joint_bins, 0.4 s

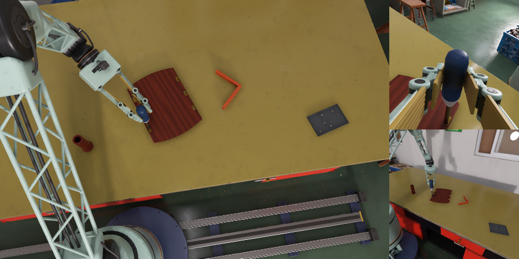R joints -2 42 111 -33 84 -17, 522 -163 191, -67 -58 -47, -66 75 1, 35. Torso joints 25. Base. Camera 107 -308 1235, 30 -3 -95, -14 -99 -1

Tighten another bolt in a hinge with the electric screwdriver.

128 128 128 128 128 128 38 128 128 128 128
